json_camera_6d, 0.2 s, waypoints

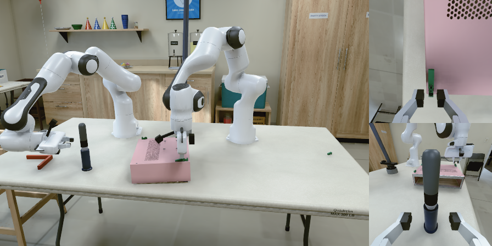R -525 89 1366, 98 2 18, 16 29 -94, 59. L -11 127 1240, 1 96 28, -3 -27 96, 20. Camera 617, -1 -96 -29
{"right": {"position": [-0.525, 0.089, 1.366], "rotation": [0.073, -0.958, -0.278, 0.162, 0.286, -0.944], "gripper": 0.059}, "left": {"position": [-0.011, 0.127, 1.240], "rotation": [-0.999, 0.021, -0.028, -0.033, -0.275, 0.961], "gripper": 0.020}}

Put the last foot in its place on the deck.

{"right": {"position": [-0.525, 0.089, 1.366], "rotation": [0.073, -0.958, -0.278, 0.162, 0.286, -0.944], "gripper": 0.059}, "left": {"position": [-0.011, 0.117, 1.237], "rotation": [-0.999, 0.023, -0.028, -0.033, -0.277, 0.960], "gripper": 0.020}}
